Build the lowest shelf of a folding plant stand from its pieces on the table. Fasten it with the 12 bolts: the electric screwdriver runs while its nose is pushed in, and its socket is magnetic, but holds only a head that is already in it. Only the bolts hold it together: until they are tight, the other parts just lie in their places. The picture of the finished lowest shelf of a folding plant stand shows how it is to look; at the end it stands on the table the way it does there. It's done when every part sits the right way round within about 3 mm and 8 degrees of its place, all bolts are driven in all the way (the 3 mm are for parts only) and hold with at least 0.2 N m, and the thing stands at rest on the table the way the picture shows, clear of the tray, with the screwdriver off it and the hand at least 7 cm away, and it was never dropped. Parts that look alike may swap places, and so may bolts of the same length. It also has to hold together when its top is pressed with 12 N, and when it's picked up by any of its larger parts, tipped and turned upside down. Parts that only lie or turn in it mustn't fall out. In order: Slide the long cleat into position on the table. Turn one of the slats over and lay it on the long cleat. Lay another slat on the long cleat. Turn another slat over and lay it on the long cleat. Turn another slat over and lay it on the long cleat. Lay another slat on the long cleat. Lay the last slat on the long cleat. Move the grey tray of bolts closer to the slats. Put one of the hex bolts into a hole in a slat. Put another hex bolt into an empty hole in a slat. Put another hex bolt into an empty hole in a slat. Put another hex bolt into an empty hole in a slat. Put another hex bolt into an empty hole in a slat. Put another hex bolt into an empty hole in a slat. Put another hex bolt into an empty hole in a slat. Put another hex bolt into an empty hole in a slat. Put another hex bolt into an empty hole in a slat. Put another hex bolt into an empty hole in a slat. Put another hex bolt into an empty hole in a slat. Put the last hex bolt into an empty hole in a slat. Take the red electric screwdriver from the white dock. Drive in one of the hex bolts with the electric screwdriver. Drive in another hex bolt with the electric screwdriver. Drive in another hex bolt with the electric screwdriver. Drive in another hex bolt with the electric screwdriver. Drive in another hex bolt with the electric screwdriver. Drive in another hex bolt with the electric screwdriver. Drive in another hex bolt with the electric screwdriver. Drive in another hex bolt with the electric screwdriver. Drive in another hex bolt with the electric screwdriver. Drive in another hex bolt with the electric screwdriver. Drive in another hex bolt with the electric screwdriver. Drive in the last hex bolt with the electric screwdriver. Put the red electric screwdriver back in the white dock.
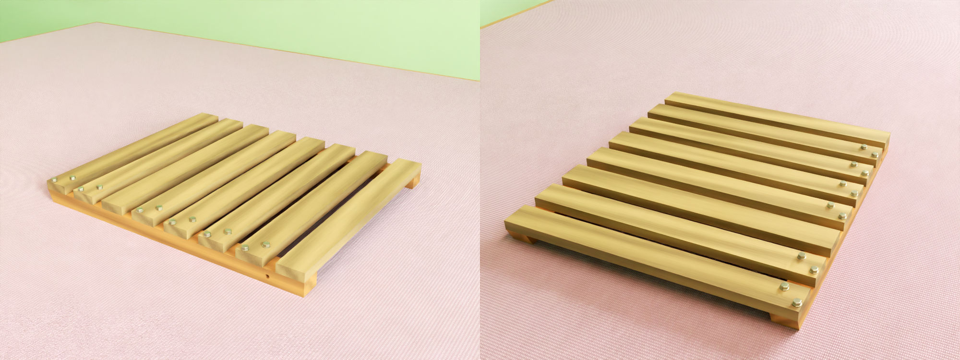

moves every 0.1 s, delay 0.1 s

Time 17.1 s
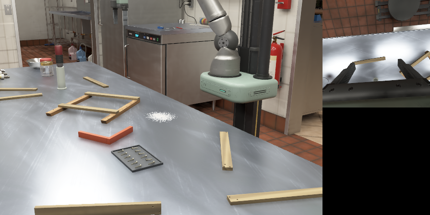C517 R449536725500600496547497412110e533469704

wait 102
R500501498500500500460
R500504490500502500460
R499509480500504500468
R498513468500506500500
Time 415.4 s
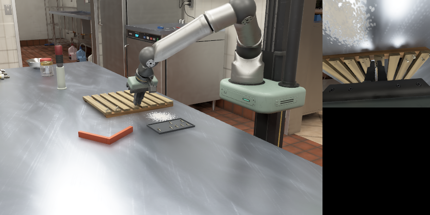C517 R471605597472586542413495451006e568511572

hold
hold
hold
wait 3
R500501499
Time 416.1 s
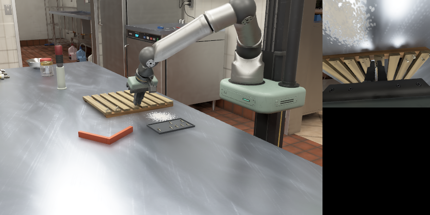C517 R471605597472586542413495451006e568511572

R500499499
R500497499496499498500
R499495500491499495500e489483514
R499495501488500493500
R500496501487500492500
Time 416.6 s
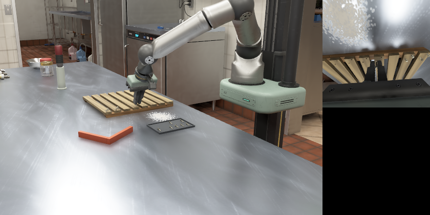C517 R471604597475590536413495451006e566507575

R501497500490500494500
hold
hold
hold
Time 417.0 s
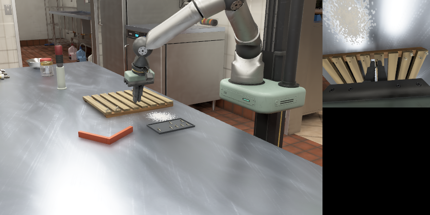C517 R472603597483596523413496451006e560500582

hold
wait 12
R499501500
R499503500
R499505500
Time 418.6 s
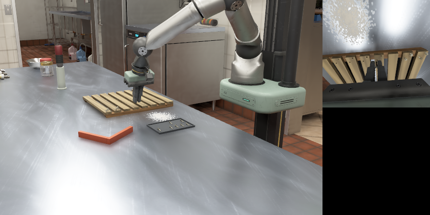C517 R471603597483596524413496451006e560500582

R499505500
R499503500
R500502500
R500502501
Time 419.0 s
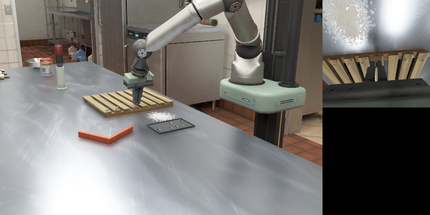C517 R471605597482596524413496451006e559501582

hold
hold
R500502502
R500502501503501502500
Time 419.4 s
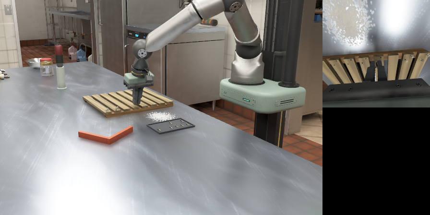C517 R471605597482596523413496451006e559501582

R500502500508501504500
R501501499511500506500
R501501499513500508500
R501501500511500507500
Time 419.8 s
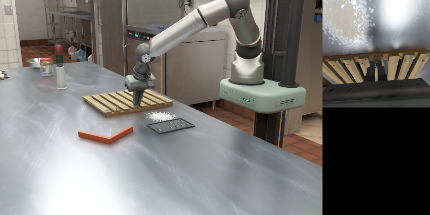C517 R471606597476591535413496451006e563506577

R500501500
hold
hold
hold
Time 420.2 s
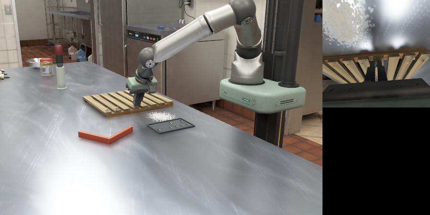C517 R471606597472587541413495451006e568511572

hold
hold
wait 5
R500500500500500500514
R500500500500500500508
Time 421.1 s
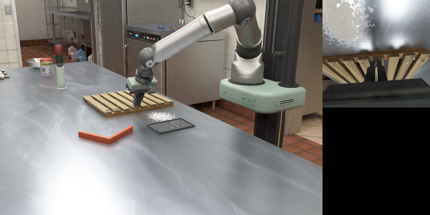C517 R471606597472587541413495451006e568511572

hold
hold
R500500500
R500494500
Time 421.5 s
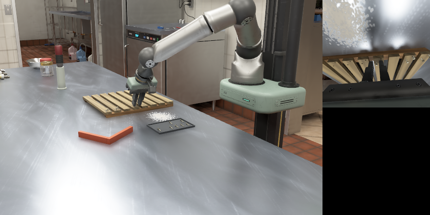C517 R471606597472587541413495451014e568511572

R500486499
R503485493495500497500
R507489486490500494500
R508495482487500492500
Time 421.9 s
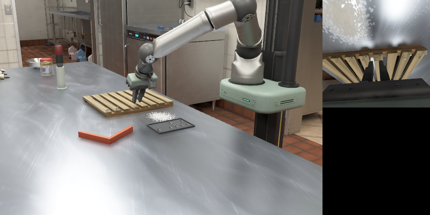C517 R472602595473588539413495451014e568507574

R509501478485500491500
R508503479485500491500
R508503479485500491500
R508503478485500491500
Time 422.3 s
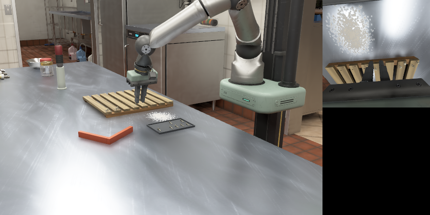C517 R476601587485597519412496452014e563498582

R508503479484500491500
R508503479484500492500
R508502479485500491500
R508501479485500491500
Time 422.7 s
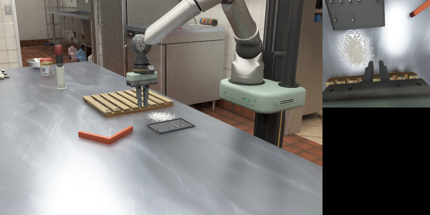C517 R479601577498600496412496453014e556494590

R508500479485500491500
R508500479485500491500e485501511
R508501479484500491500
R509500480484500491500
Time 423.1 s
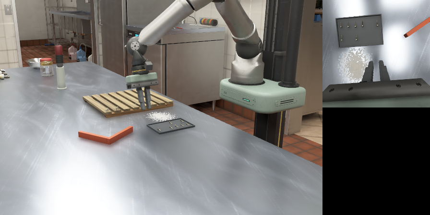C517 R483601567512596474411498454014e549493595

R509499481485500491500
R509500481485501491500
R508502481485501492500
R508506481485500492500
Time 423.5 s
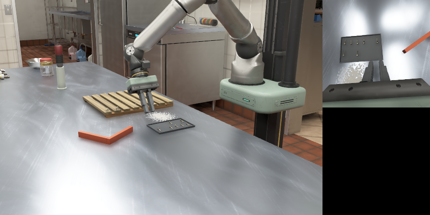C517 R487601558524585452411500454014e542495600

R507510481485500492500
R505510485488500493500
R505508489491500495500
R503505494495500497500e494508498
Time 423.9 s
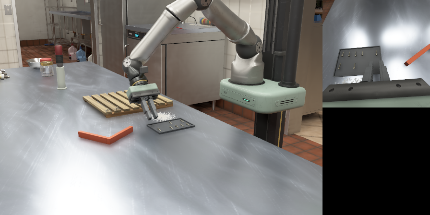C517 R490604551533570436411500454014e534501603

hold
hold
hold
hold
hold
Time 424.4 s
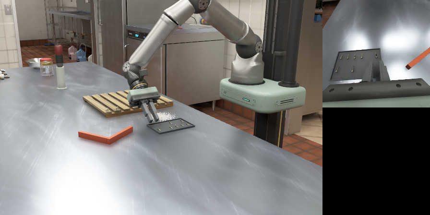C517 R490605549535566433411500454014e532503602

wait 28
R501500499
R503501494500501500500
R506502489500502500500
R508502486500503500500
R508502486500503500500
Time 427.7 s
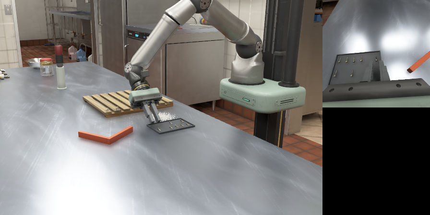C517 R492605546533566432410501456014e533503601

R506503489
R504505492
R502505495
R501504498500501500496
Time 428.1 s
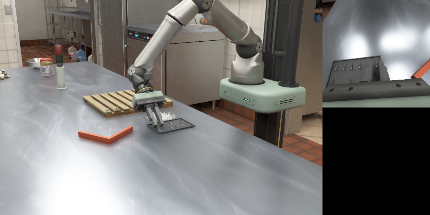C517 R494607542532566432409501458014e535503600

R501503500
R502501501
R502501501
R502502501
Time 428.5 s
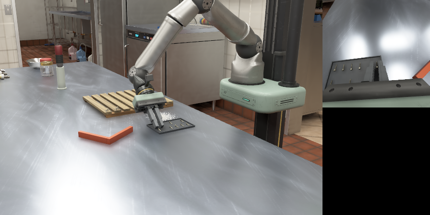C517 R495608542531566431409501459010e535503599

R502503501
R502504501
hold
hold
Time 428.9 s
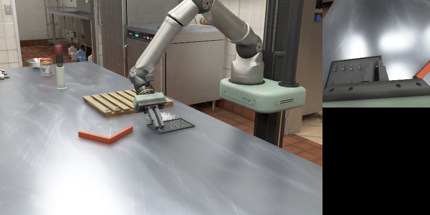C517 R495608542531565431409500459010e535503599

hold
hold
hold
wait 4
R499501500500500500490
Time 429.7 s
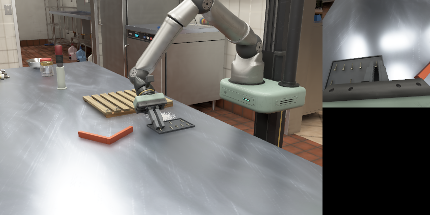C517 R496609542531566431409501459010e535503599

hold
hold
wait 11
R500498501
R499490502501500501500
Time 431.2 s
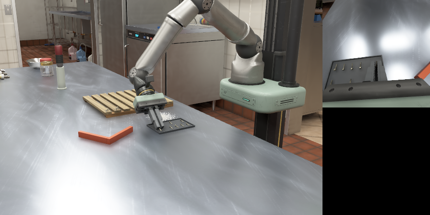C517 R495609542532565431409501459006e534504599

R496482507504499503500
R491479517510499505500
R487481524515499507500e521481499
R485486528516499508500
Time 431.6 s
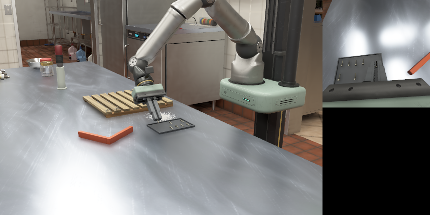C517 R493601547528574439409500458006e539498600

R485492528517499509500
R485496528517499509500
R486499528517499509500
R486499529517500509500
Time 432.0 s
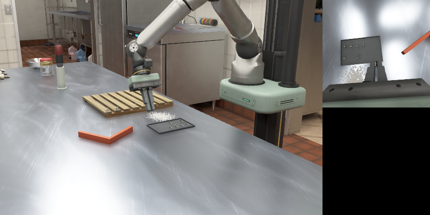C517 R486599559518590460410499456006e546492599

R486499529517500509500e515499488
R486499529517499509500
R486500528517499509500
R486499527516499510500
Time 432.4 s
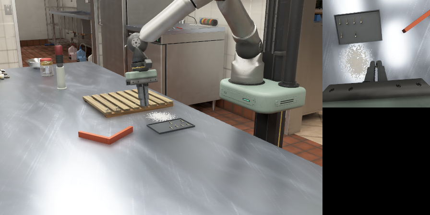C517 R481599571507598481411498455006e552492595

R486500527516499509500
R486500528517499509500
R486501527517499509500e512514480
R488502525515500508500
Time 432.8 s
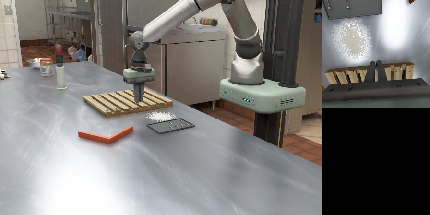C517 R474599585491599509412496453006e557494589

R490504519512500507500
R494508511507499504500
R498510505503499502500
R500507502
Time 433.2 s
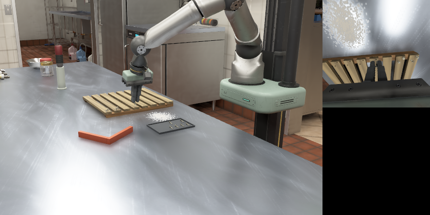C517 R470602592483596523412496452006e559500583

hold
hold
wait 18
R500501501
R502502502
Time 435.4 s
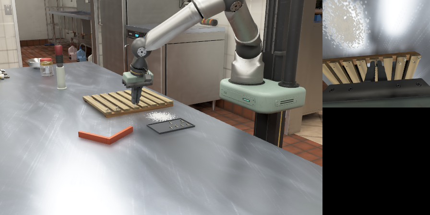C517 R470603592482596523412495452006e559501582

R502503502
R501503501
R500503500
R500502500
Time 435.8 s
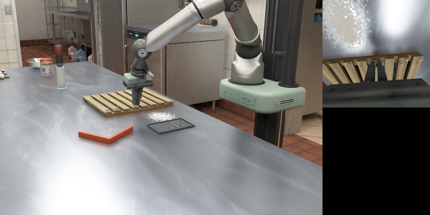C517 R471604593482596523412496452006e559501582

hold
R499501501
R499501501
R499501502
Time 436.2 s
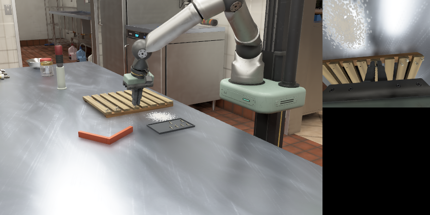C517 R471604593482596523412496452006e559501582

R499502502503500501500
R500502501507500504500
R501503499511500507500
R501503499513500508500
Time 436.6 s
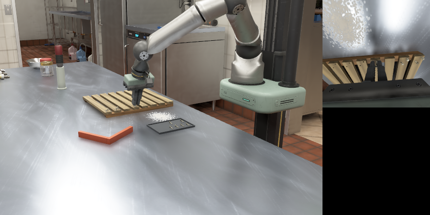C517 R471605593478593530413495452006e561503580

R501503498511500506500
hold
R501503499501500500500
hold
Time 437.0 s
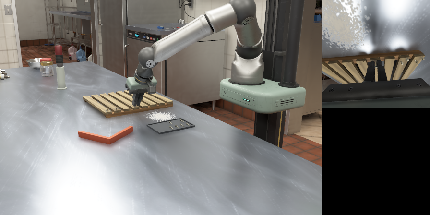C517 R471605593472586542413495451006e568511572

hold
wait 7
R500502499
R500500499498500499500
R500498499494500497500
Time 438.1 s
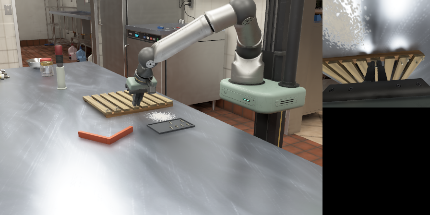C517 R471605593472586542413495451006e568511572

R500496500490500494500
R500495500487500492500
R499495500487500493500
R499496500492500496500
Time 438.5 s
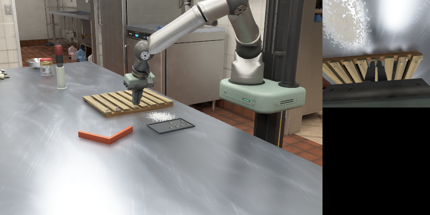C517 R471603593480594528413496452006e562503579

R500499500
hold
hold
hold
hold
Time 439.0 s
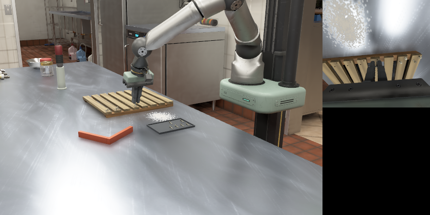C517 R471603593482595524413495452006e560500582

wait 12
R499503500
R498504499
R499504499
R500504500
R500503501
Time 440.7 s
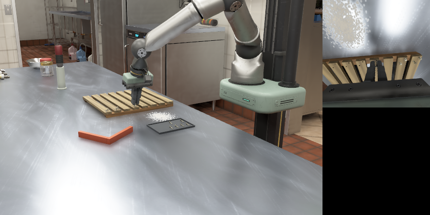C517 R470604592482596524413495452006e559501582

hold
R500501500
hold
R500501501
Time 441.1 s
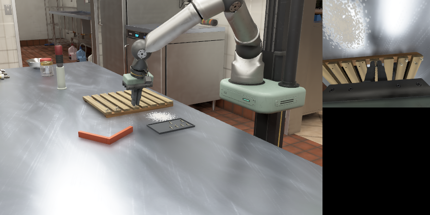C517 R470605593482595524413495452006e559501582

R500500501502500501500
R500500500507500504500
R500501499511500506500
R501502498513500507500
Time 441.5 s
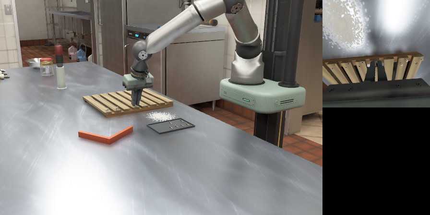C517 R470605593479594528413495452006e561503580

R501501498511500506500
R501500499506500504500e511515487
R500500500
hold
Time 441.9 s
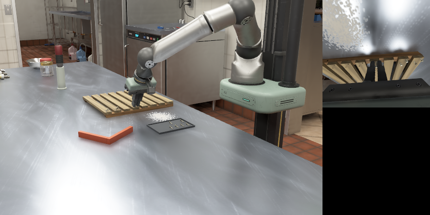C517 R470606592472586542413495451006e568512572

hold
hold
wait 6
R500500500500500500514
R500500500500500500508
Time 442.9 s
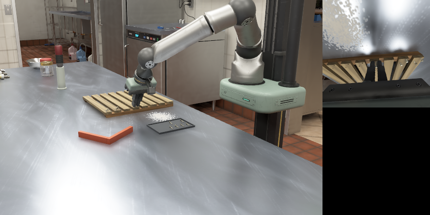C517 R470606592472586541413495451006e568512571

hold
hold
hold
R500494500
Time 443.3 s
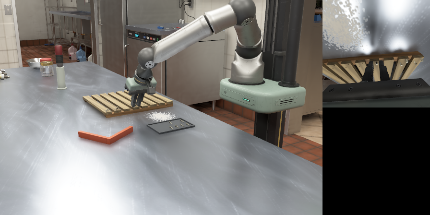C517 R470606592472586541413495451014e568512571

R501486501
R504484496496500497500
R509489489490500494500
R512495486486501492500
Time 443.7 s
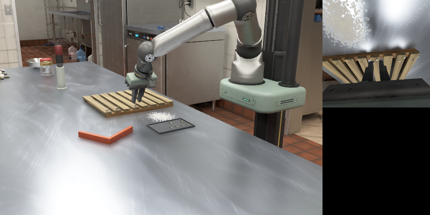C517 R472600591474589537413495451014e568508573

R513500484485501491500
R513503483485500491500
R514503483485500492500
R515503483485500492500
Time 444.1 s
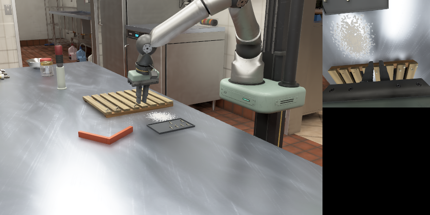C517 R478600583487598516412496453014e564497582

R514504483485500491500
R513503483485501491500
R513502483484501491500
R514502483484500491500
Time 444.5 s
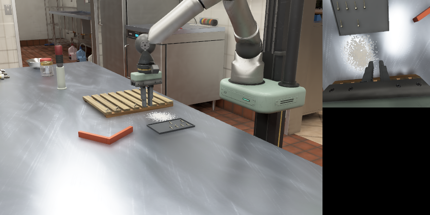C517 R484601576499600494411497454014e559491590

R513501484485500491500e487496514
R513500484485500491500
R513500484484500491500
R513499484484500492500
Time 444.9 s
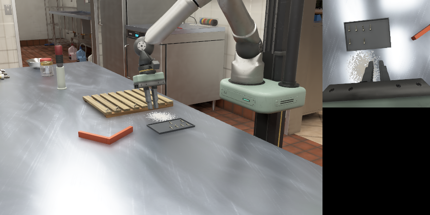C517 R490601568513595471411498455014e553489597

R513499484485500492500
R513500484485501491500
R513502485485501491500
R513506485485500491500
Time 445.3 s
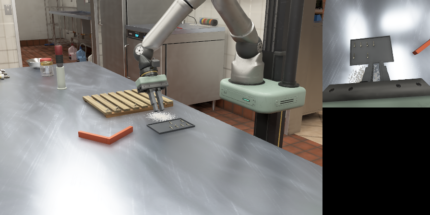C517 R496600561524583450410499456014e547489602

R512509485485500492500
R509510487487500493500
R507508491491500495500
R504505495495500497500
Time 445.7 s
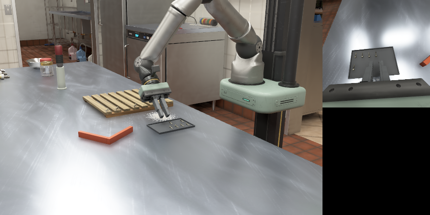C517 R500604555533568435410500456014e538494605

R502502498
hold
hold
hold
